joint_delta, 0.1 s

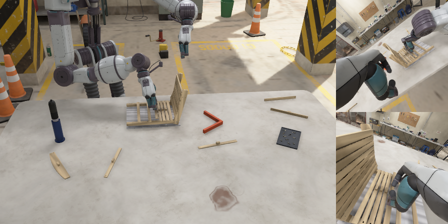R joints 18 11 -38 109 -20 -89 80, 581 -24 55, 18 17 -97, 77 -64 3, 5, tips 24 39 133, 27 72 136, 9 56 79. L joints 13 55 -11 132 58 -71 2, 482 253 235, 0 0 -100, -77 64 0, 15, tips 24 -33 133, 26 -82 135, 9 -55 93. Torso joints 560. Base. Camera 1740 -897 966, -65 54 -54, 64 77 0

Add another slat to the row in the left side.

R499502498493501509506495t501504499i501495498m500500499 L500500501500501501500499t500500500i500500500m500500500 B500500500
